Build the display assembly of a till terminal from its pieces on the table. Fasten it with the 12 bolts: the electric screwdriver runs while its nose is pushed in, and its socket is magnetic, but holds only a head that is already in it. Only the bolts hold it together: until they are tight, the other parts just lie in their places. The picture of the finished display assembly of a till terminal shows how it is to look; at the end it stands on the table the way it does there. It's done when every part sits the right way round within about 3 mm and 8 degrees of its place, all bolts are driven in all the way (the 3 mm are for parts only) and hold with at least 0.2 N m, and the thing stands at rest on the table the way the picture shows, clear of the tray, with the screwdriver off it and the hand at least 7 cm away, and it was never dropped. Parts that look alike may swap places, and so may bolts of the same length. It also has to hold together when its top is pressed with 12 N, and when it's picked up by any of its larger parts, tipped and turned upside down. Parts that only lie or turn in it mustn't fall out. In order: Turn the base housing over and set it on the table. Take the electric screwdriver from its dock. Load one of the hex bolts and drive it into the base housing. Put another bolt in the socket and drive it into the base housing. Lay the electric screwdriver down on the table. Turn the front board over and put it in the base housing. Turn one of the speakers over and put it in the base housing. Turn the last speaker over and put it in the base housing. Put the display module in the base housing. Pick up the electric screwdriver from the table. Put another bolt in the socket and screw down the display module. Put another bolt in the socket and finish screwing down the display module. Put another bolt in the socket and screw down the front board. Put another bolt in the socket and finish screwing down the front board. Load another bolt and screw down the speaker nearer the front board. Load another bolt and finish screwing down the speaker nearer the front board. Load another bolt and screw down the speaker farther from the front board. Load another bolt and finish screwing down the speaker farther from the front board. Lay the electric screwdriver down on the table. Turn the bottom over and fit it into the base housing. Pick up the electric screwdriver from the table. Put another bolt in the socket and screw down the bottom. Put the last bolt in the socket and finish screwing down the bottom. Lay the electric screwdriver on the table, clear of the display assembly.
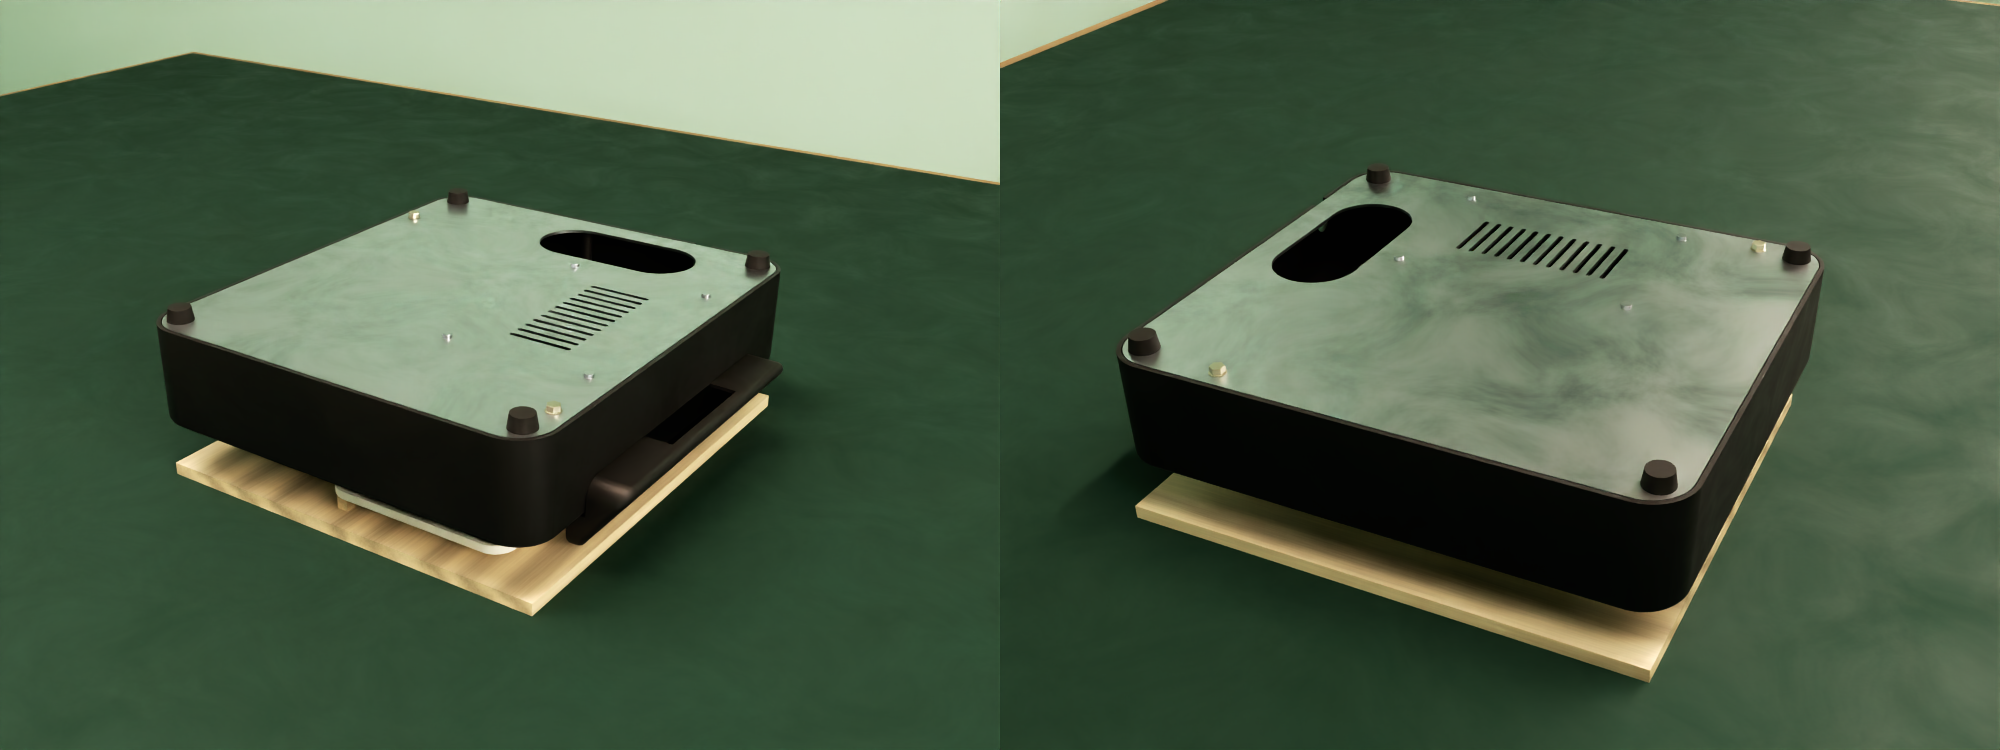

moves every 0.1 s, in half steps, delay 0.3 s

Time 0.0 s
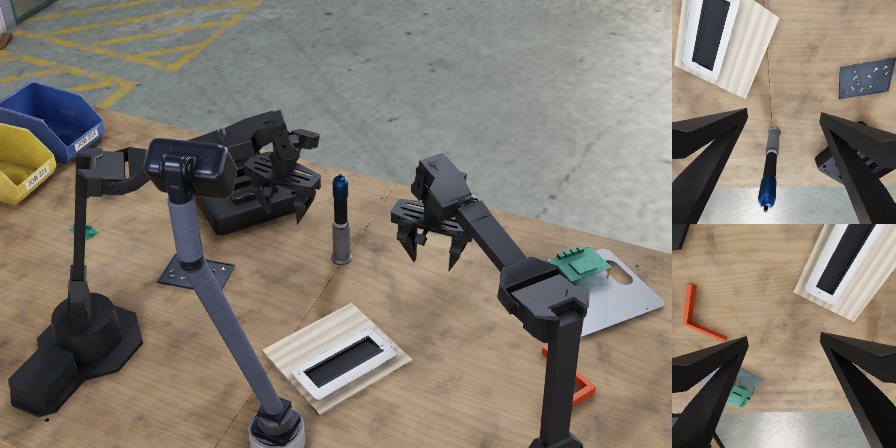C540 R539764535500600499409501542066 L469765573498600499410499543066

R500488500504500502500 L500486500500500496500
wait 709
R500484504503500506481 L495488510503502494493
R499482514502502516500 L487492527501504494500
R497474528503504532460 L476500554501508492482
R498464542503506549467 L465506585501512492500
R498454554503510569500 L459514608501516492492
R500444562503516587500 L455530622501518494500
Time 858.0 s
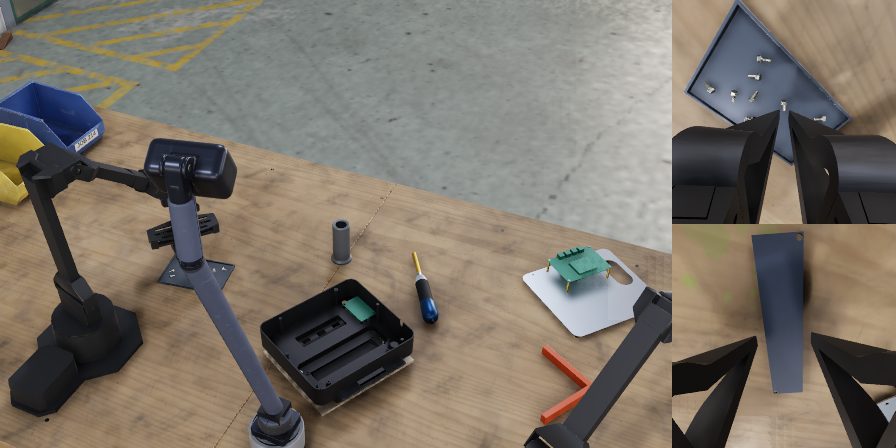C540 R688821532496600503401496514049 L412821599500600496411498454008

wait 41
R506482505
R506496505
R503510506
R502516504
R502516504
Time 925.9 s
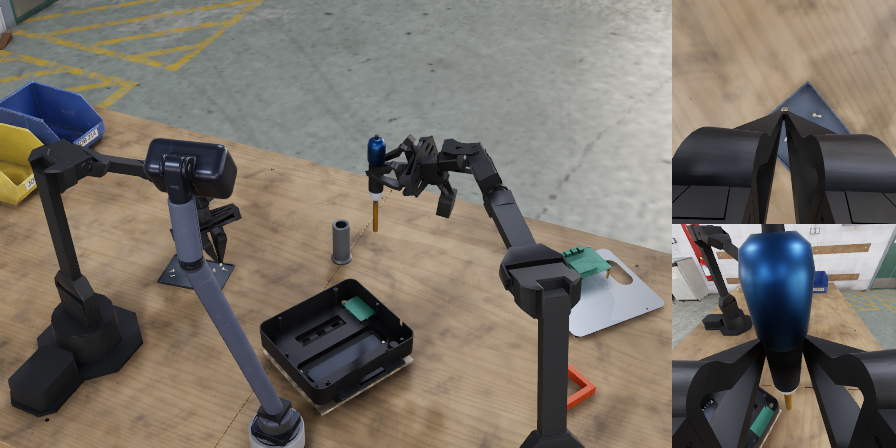C540 R513738577410530533534499594029 L433813594524594474418505443002

L643436478457480451500
L645434479457478451500
L645434479457476451500
L647432479459476452500
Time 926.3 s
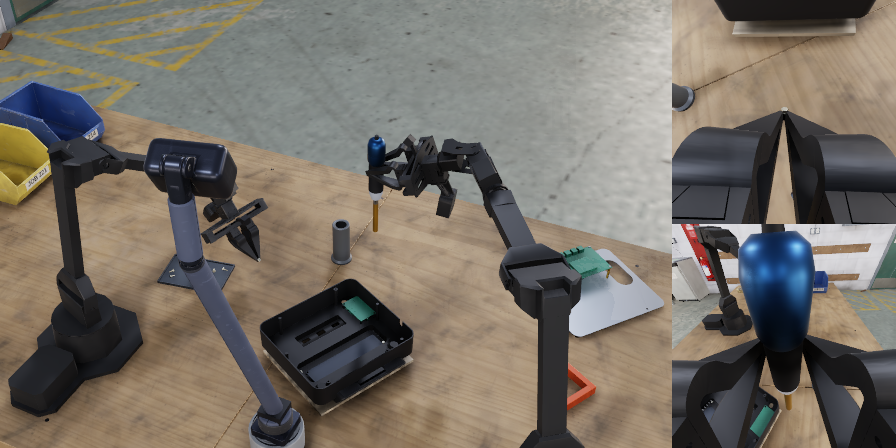C540 R513738577410530533534499594029 L455806588549576457427509432002

L645434479459474452500
L641434482459472454500
L635434482459472454500
L630432483460470456500
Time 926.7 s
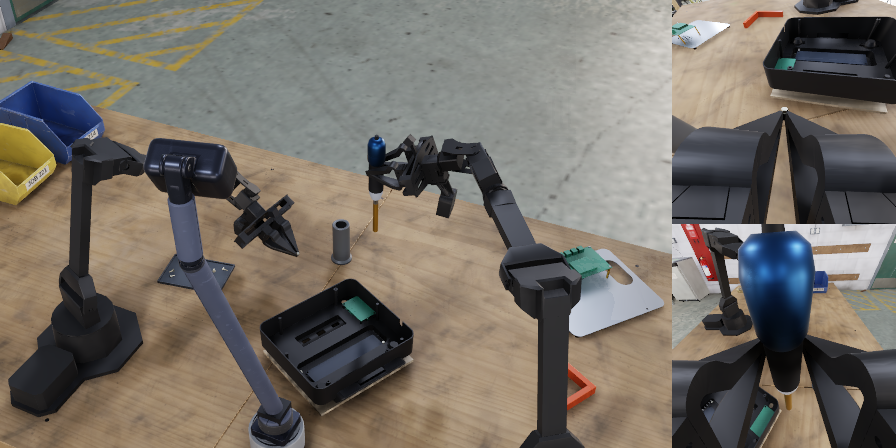C540 R513738577410530533534499594029 L477798584571549449438507421002

L616436486466474460500
L598442490473478469500
L573446495480484476500
L552446499490490481500
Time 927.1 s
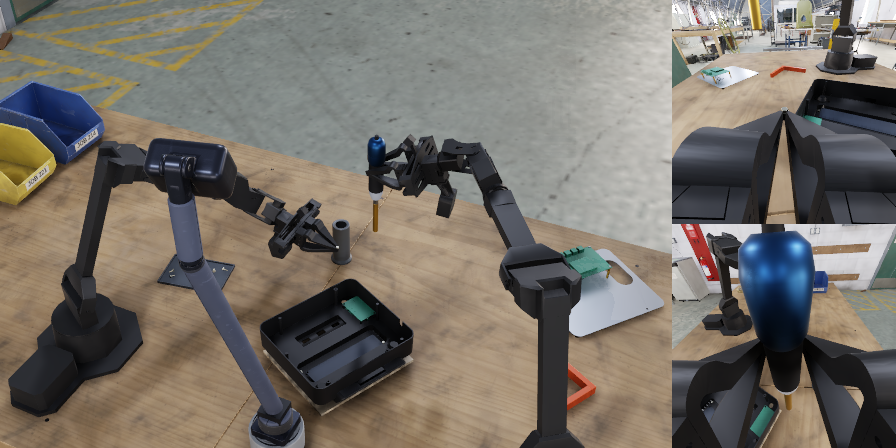C540 R513738577410530533534499594029 L498790580586519453452500412002

L534438501498494484500
L522426500
L512426497
hold
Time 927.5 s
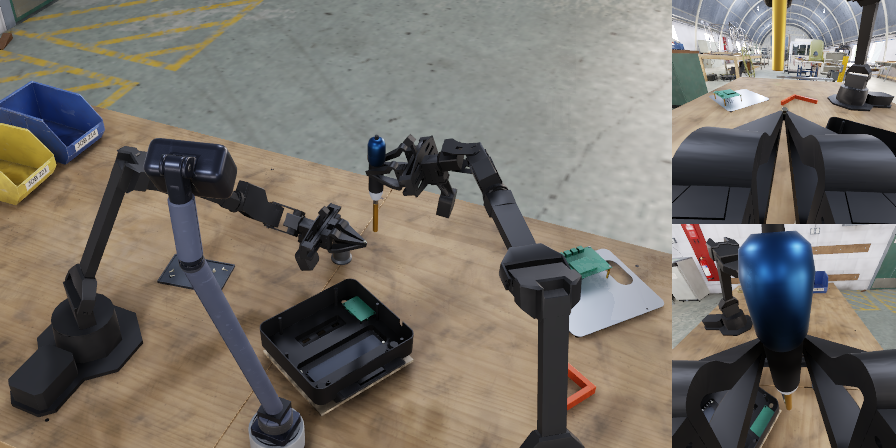C540 R513738577410530533534499594029 L511784578592502460460494409002

L504434496
L502444498
hold
hold
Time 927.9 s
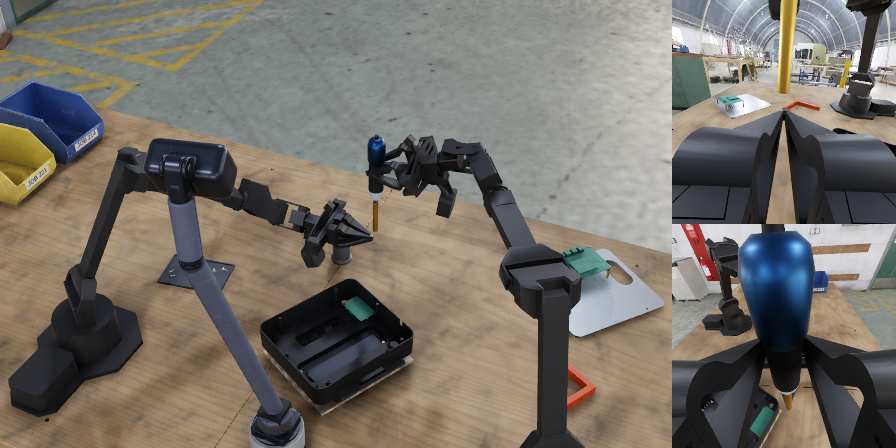C540 R513738577410530533534499594029 L513780578592501461461493408002

hold
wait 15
L502450498
L504446498
L504444496
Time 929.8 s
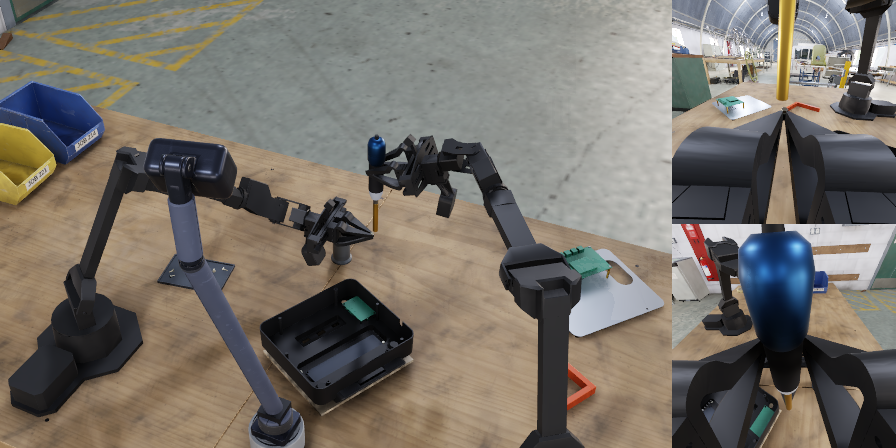C540 R513738577410529533534499594029 L514779577592500461461493408002

L507442495
L505438494
L505432494
L504430496
L504432496
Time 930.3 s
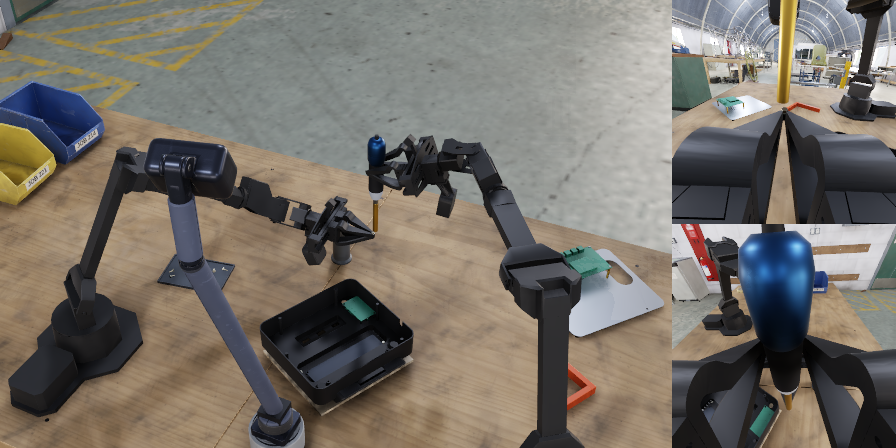C540 R513738577410529533534499594029 L514779577592501461461493408002

L505430494
hold
L503428492505502488500
L505428490505502490500
